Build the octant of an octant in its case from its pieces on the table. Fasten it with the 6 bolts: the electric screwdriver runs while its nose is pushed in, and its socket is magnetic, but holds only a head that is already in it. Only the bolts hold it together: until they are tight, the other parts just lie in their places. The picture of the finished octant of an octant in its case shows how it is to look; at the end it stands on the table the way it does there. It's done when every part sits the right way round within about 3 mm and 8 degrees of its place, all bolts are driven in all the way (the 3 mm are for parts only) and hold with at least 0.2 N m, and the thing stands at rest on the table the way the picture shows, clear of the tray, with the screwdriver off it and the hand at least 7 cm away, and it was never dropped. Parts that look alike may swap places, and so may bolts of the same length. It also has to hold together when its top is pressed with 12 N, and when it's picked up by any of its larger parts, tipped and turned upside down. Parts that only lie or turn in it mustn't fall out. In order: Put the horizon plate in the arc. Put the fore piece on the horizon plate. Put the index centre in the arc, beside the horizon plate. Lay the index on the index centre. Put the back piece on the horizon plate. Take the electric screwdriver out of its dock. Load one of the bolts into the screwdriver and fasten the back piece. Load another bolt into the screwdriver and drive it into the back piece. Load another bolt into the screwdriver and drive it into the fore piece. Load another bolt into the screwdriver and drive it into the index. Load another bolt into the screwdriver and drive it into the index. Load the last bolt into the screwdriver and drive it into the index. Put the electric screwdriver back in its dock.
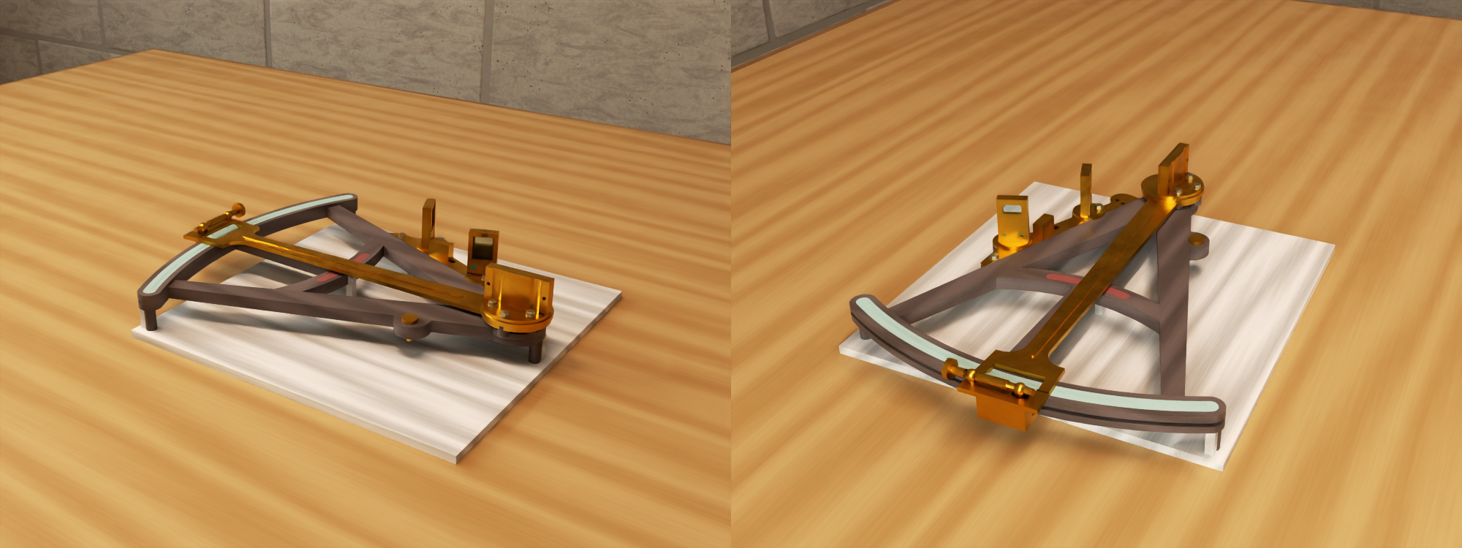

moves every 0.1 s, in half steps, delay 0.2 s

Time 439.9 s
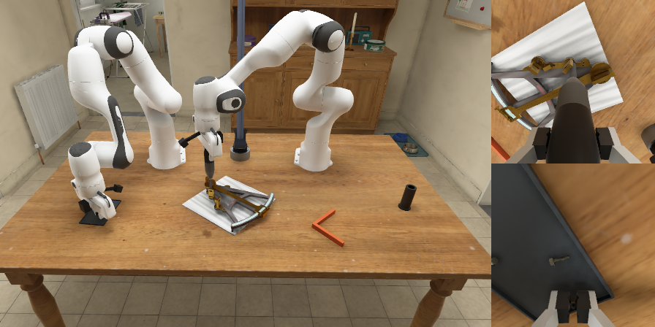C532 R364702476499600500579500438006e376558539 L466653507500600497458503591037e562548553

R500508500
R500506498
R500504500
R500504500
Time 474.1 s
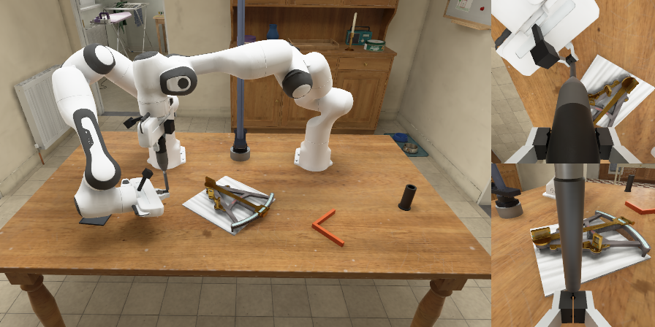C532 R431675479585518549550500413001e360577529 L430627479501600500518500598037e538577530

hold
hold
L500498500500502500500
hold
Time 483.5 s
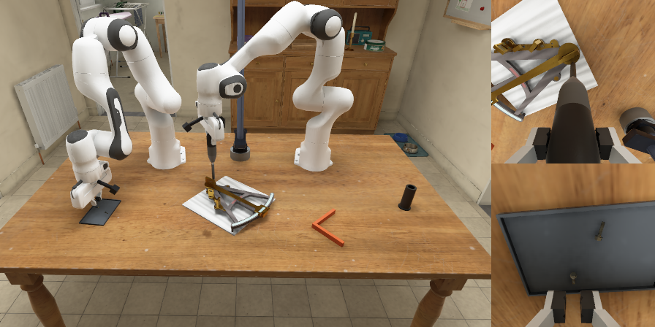C532 R356698492500600500481500402012e378552547 L467647526499600499458501591037e565543570

L500500496
L500500494
L498500496
hold
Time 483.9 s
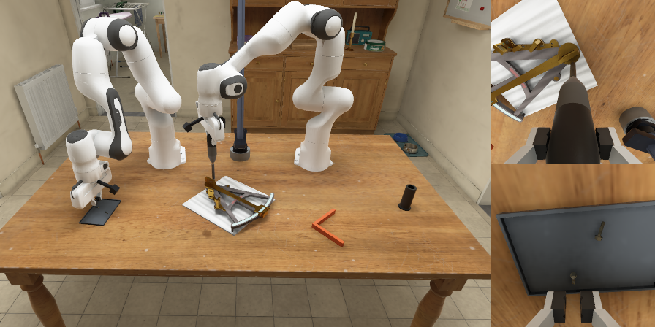C532 R356698492500600500481500402012e378552547 L467647525499600499458500591037e565543570

L496500500
L496500502
L496500502
L496500504
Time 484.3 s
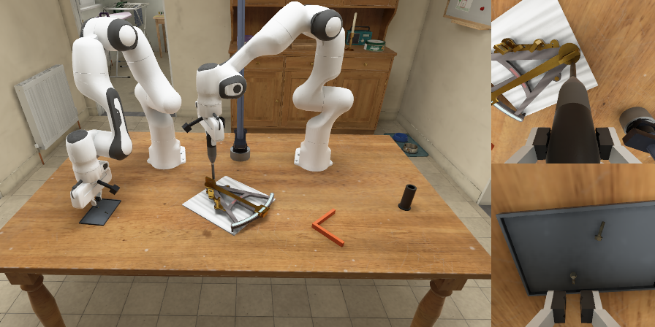C532 R356698492500600500481500402012e378552547 L467647525500600499458501591037e565543569

L500498500
hold
L500500498
hold
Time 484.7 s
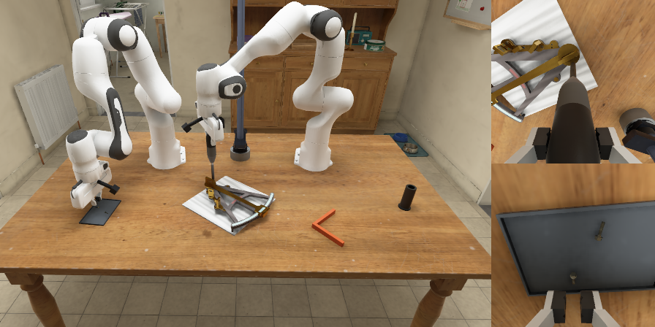C532 R356698492500600500481500402012e378552547 L467647525499600499458501591037e565543568

L500502500
hold
L500502500
L500502500500500502500
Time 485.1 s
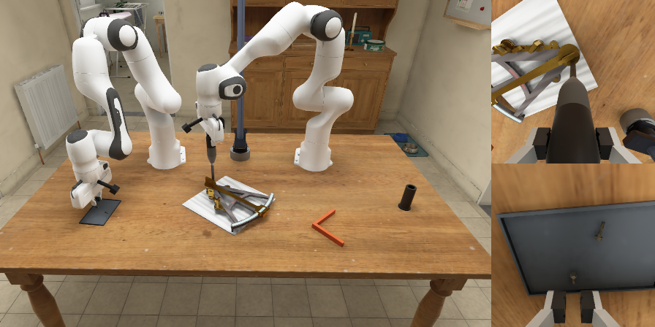C532 R356698492500600500481500402012e378552547 L467648525499600499458501591037e565543568

L500502500
hold
L498500500
L498502500
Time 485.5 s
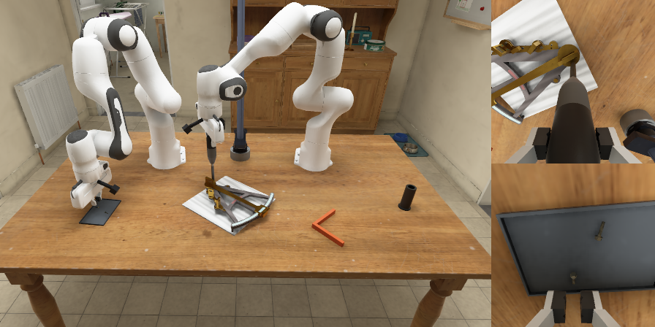C532 R356698492500600500481500402012e378552547 L467648525499600499458500591037e565543568

L500502500
L500504500
hold
L500502500
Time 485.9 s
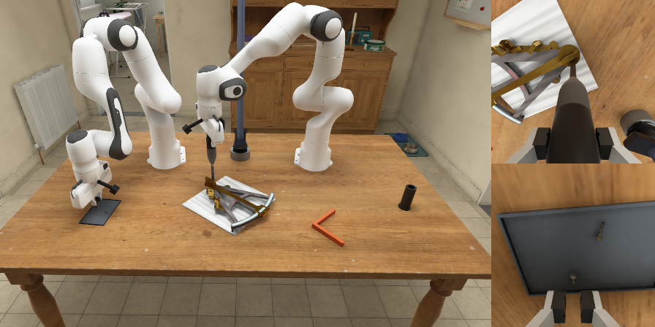C532 R356698492500600500481500402012e378552547 L467649525499600499458501591037e565544567

L500500500
hold
L500500500498500500500
hold
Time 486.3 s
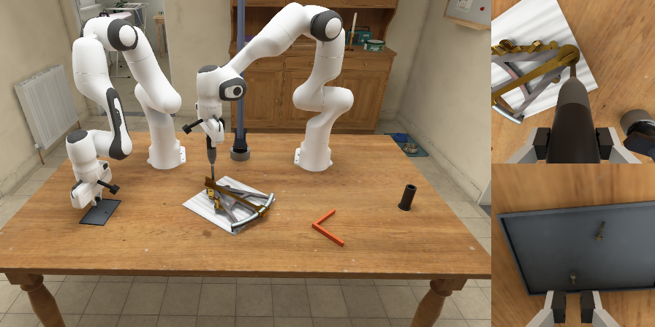C532 R356698492500600500481500402012e378552547 L467649525499600499458500591037e565544567

hold
L500498500500500500500
hold
hold
hold
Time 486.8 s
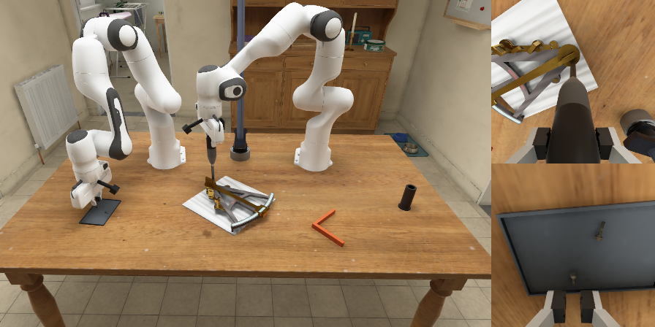C532 R356698492500600500481500402012e378552547 L467649525499600499458501591037e565544567

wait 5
L500502500
L500506500
L500508500
hold
hold
hold
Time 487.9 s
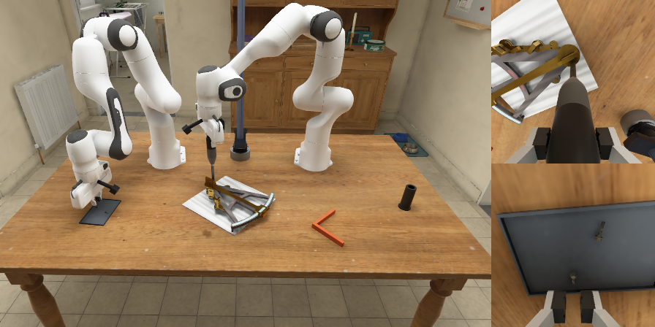C532 R356698492500600500481500402012e378552547 L467649525500600499458501591037e565544567

hold
L502506500
L502508500
hold
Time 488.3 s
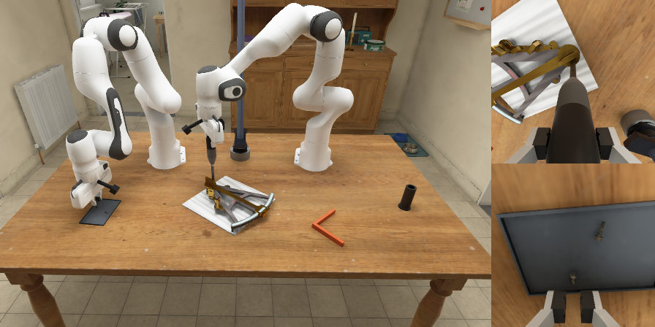C532 R356698492500600500481500402012e378552547 L466649525500600499458501591037e565544566

L500508500
hold
L502508500
hold
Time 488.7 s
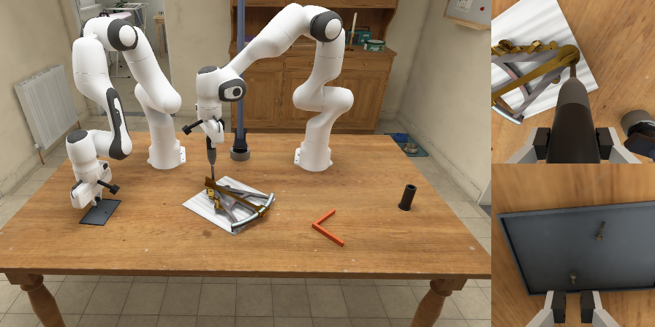C532 R356698492500600500481500402012e378552547 L466650525500600499458501591037e564544566

hold
hold
L500508500
hold
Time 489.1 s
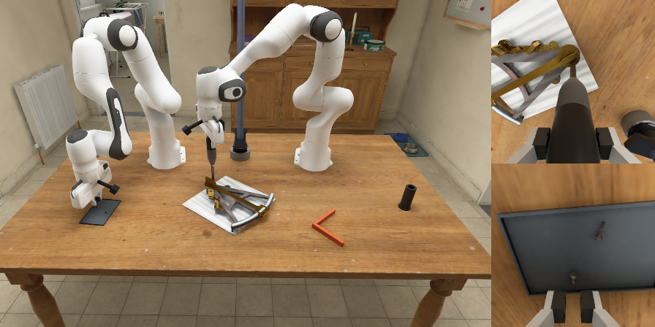C532 R356698492500600500481500402012e378552547 L467650525499600499458501591037e564544566

hold
hold
hold
L502508500
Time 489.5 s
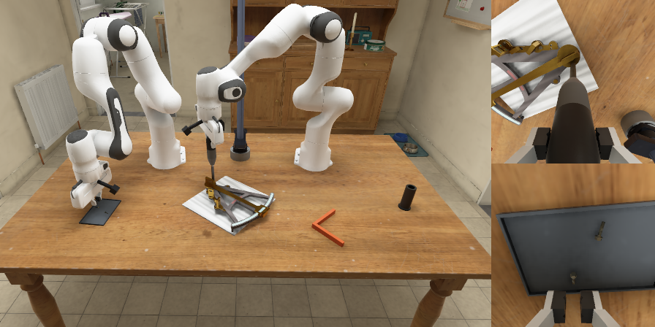C532 R356698492500600500481500402012e378552547 L466650525500600499458501591037e564544565

hold
hold
hold
hold
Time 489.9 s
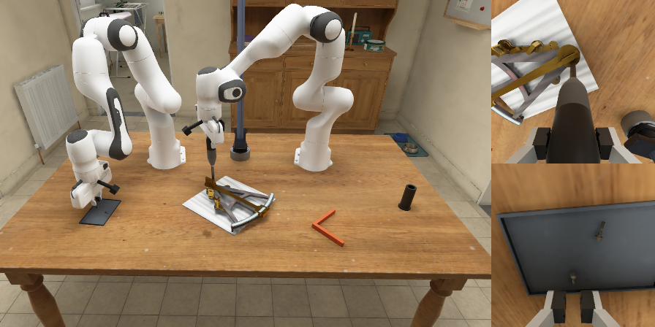C532 R356698492500600500481500402012e378552547 L466650525500600499458501591037e564544565

L502508500
hold
hold
hold
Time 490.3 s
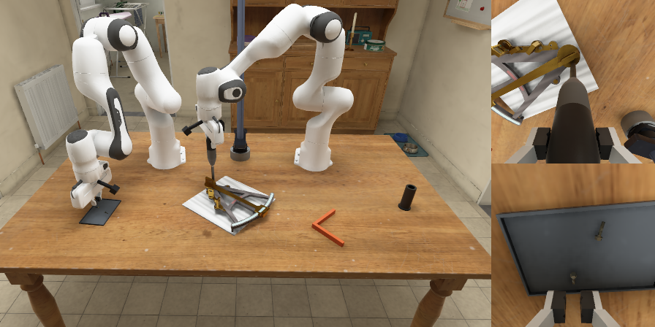C532 R356698492500600500481500402012e378552547 L467650525500600499458501591037e564544565

hold
L500508500
hold
hold
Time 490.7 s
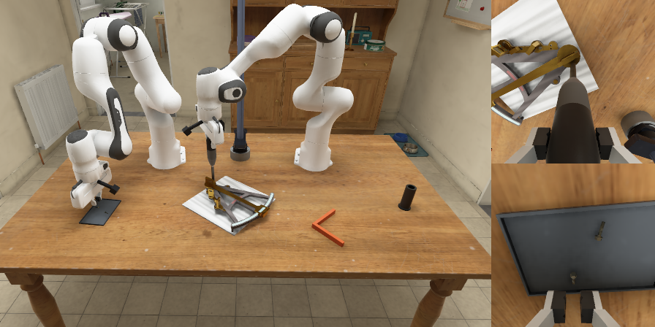C532 R356698492500600500481500402012e378552547 L467651525500600499458501591037e564544565

hold
hold
R500504500 L502508498
R502518500
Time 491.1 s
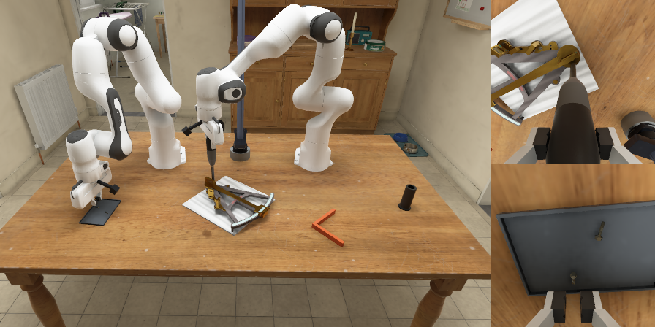C532 R356698492500600500481500402012e378552547 L466651525500600499458501591037e564544565

R502532500
R502530500
R500518498
R498510498 L502508500
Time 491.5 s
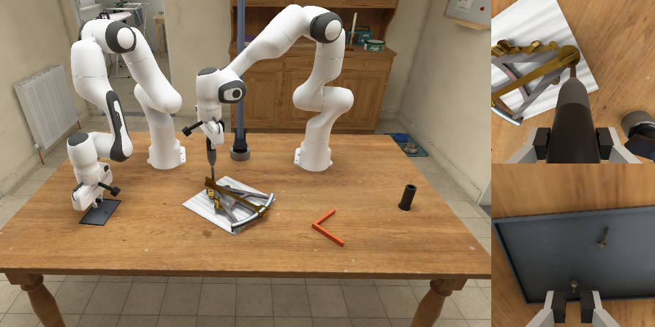C532 R356701492500600500481500402012e377554544 L466651525500600499458501591037e564544565

R498508500
hold
R500504500
hold
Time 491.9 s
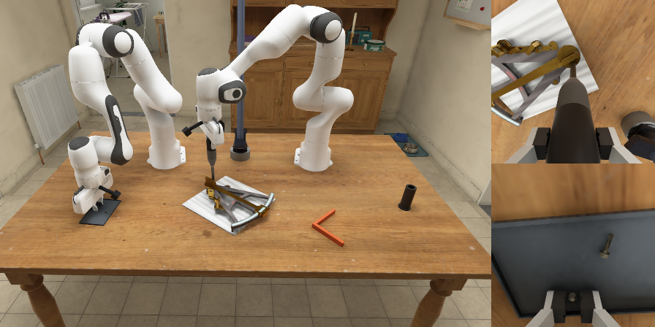C532 R356704492500600500481500402012e376556541 L467651525500600499458501591037e564544565

L502508500
hold
hold
hold
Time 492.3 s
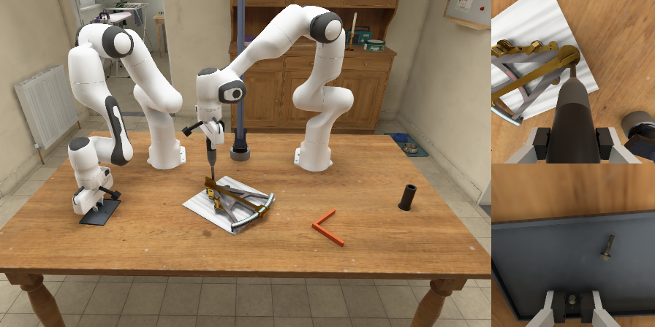C532 R356705492500600500481500402012e375557541 L467651525500600499458501591037e564544565

hold
hold
hold
hold
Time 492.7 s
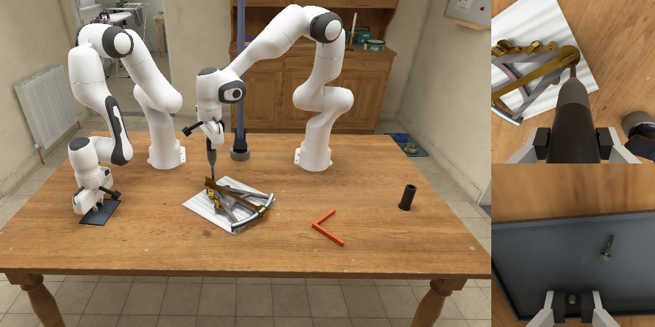C532 R356705492500600500481500402012e375557541 L467651525500600499458501591037e564544565

hold
hold
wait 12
R500500500500500500494
hold
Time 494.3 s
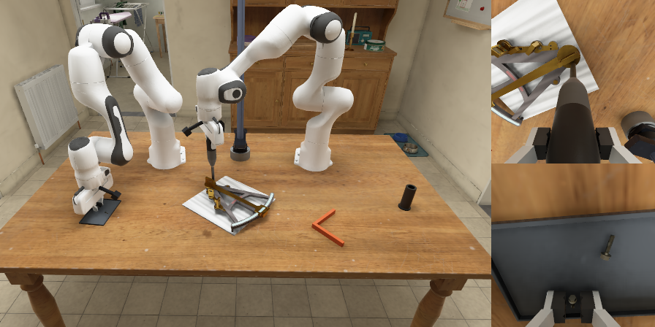C532 R356705492500600500481500402012e375557541 L467651525500600499458501591037e564544565

hold
hold
hold
hold
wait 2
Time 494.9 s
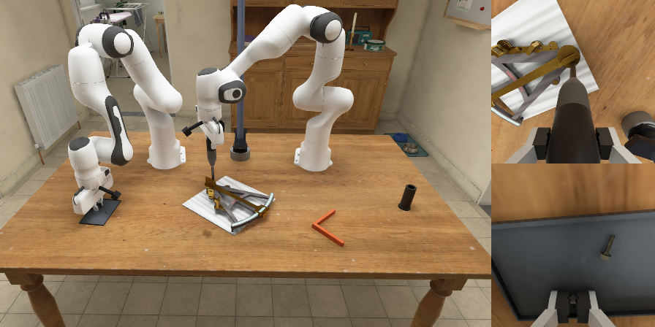C532 R356705492500600500481500402006e375557541 L466651525500600499458501591037e564544565

R500500500500500500497
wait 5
R504488500
R506476498
R506482494
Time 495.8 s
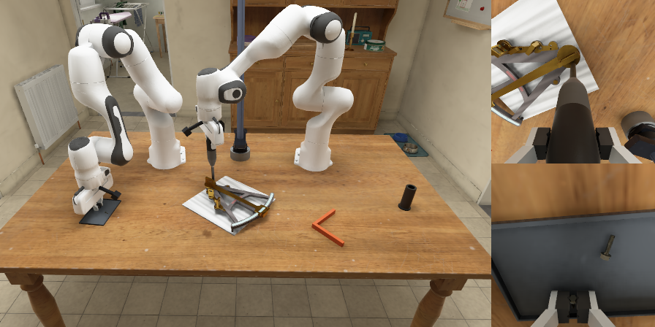C532 R356704492500600500481500402006e375557541 L466651525500600499458501591037e564544565

R506502496
R504512498
R500512500
R500508500
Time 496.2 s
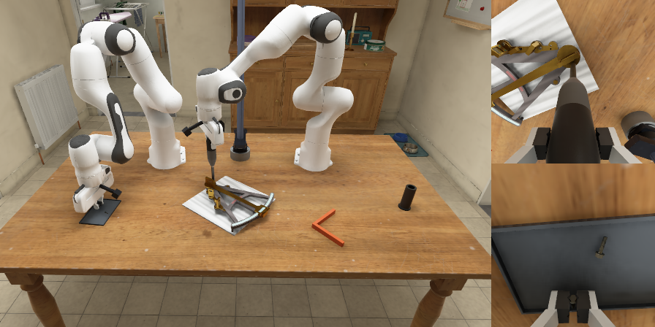C532 R358702491500600500481500402006e377555543 L466651525500600499458501591037e564544565

R500506500
R500504500
R500506500
hold
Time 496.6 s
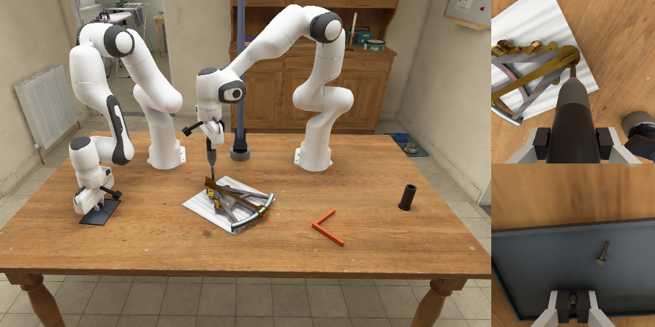C532 R357704491500600500481500402006e376556541 L466651525500600499458501591037e564544565

hold
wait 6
R500500500500500500505
hold
hold
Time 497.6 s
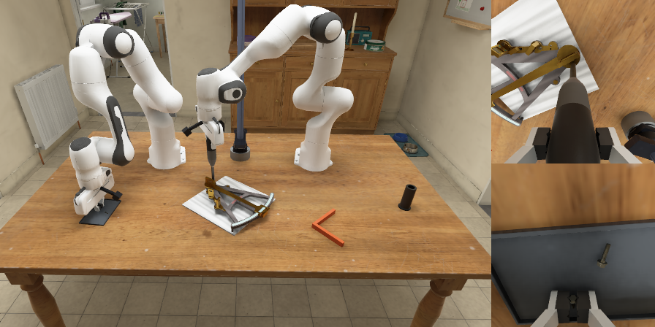C532 R357705491500600500481500402006e376557540 L466651525500600499458501591037e564544565

hold
hold
hold
R500496502
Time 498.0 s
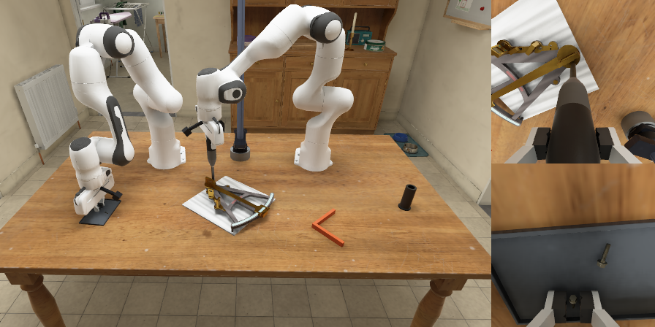C532 R357705491500600500481500402011e376557540 L466651525500600499458501591037e564544565

R498478502
R496462502500500500503
R484464503 L502510500
R476478507500500500495
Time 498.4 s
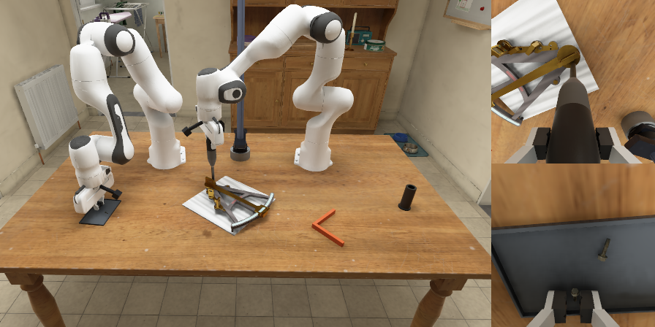C532 R357702491499600500481500402011e377556542 L466651525500600499458501591037e564544565

R480490505
hold
hold
hold
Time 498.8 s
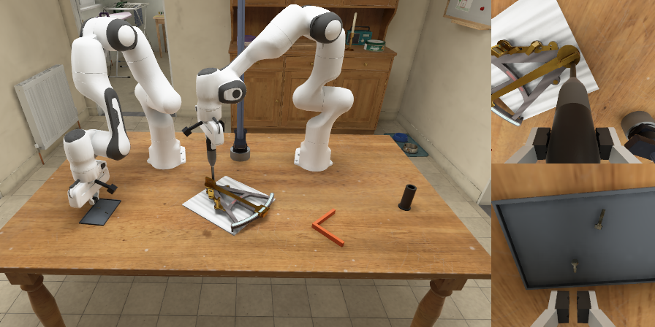C532 R354697492499600500481500402007e378552547 L466651525500600499458501591037e564544565

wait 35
R500502500
R500516498500502500500
R500530496
R500532498
R498520498 L502508500
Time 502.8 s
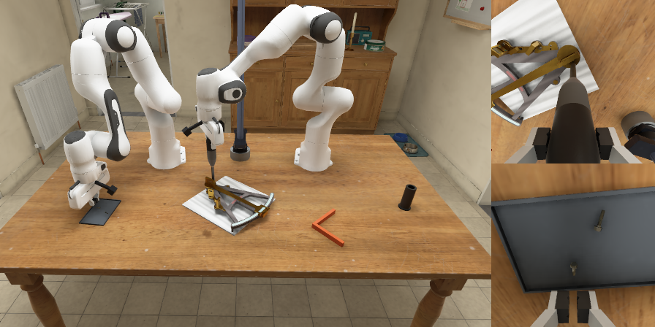C532 R354700492500600500480500402007e377553546 L466651525500600499458501591037e564544565

R500512500
R500508500
R500506500 L502510500
R500506500
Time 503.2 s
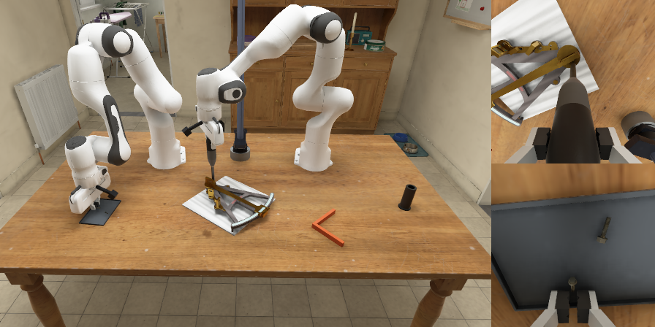C532 R353704492499600500480500402007e375556542 L466651525500600499458501591037e564544565

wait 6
R500500500500500500494
hold
hold
hold
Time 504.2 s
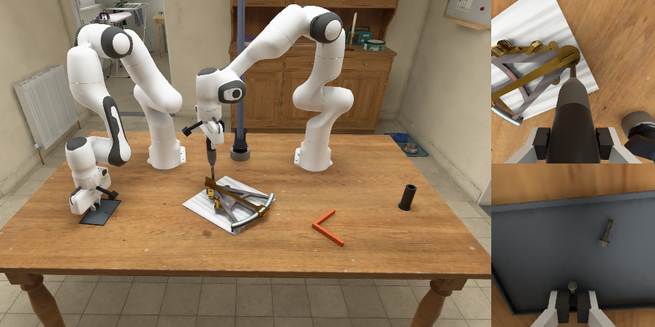C532 R354705492499600500480500402006e375557541 L466651525500600499458501591037e564544565

hold
hold
hold
hold
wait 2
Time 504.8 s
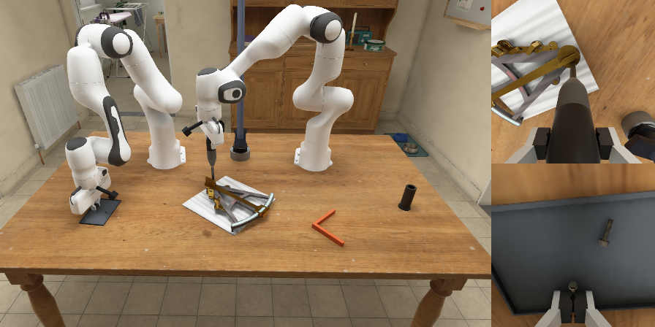C532 R354705492499600500480500402002e375557541 L466651525500600499458501591037e564544565

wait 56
R500496500
R500476500
R508454496502498496500 L502508500
R535438490503494482500 L502502500
R567440487506486466500 L502494500
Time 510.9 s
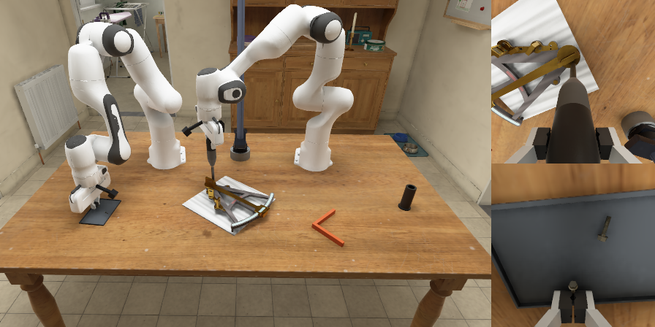C532 R354701492500600500480500402002e375556543 L466651525500600499458501591037e564544565

R591452484508480452500 L502486500
R605468483511478444500 L502478500
R611474481509478440500 L500456500
R611474481509476440500 L494438494500498500500
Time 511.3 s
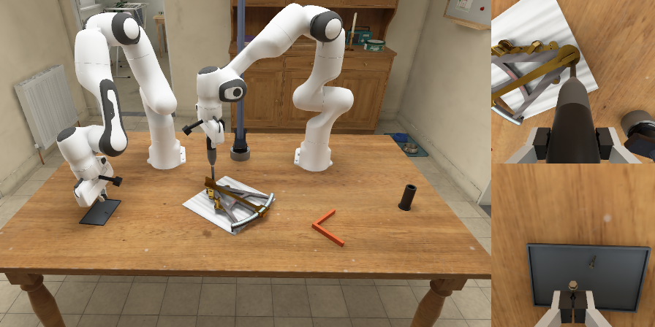C532 R368691489524597506492508401002e379549553 L467649525499600499458501591037e565544566

R611474483509476440500 L479432475500490500500
R609474485509476440500 L464436452500482500500
R607474483509478438500 L451448434502476500500
R607474479511478438500 L444458425502474500500
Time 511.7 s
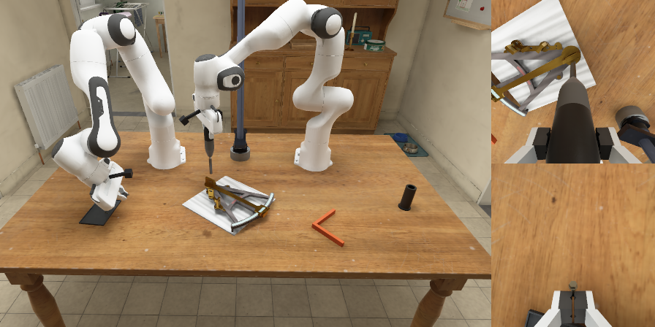C532 R391685485558579519514513402002e375552551 L464637522499600498454501589037e566543572

R609476479511476440500 L442464425502474500500
R609476479511476442500 L439466427500474500500
R603478481509480444500 L441466427500474502500
R589480484508482450500 L443468427500474502500
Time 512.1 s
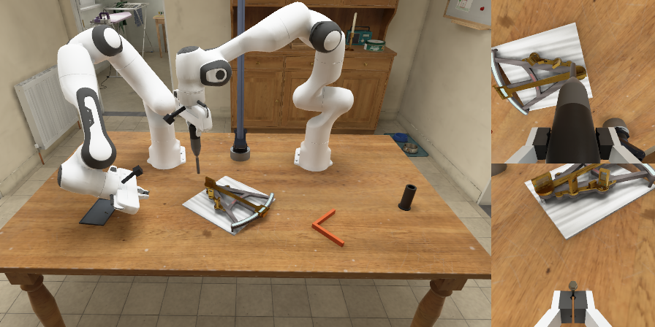C532 R414680481580548536536510407002e364562542 L453629507500600499438500579037e562548554

R565484489506486464500 L443464427500474502500
R538490494505492476500 L441464427500474500500
R518496497 L441468427498474502500
L447482433498476502500
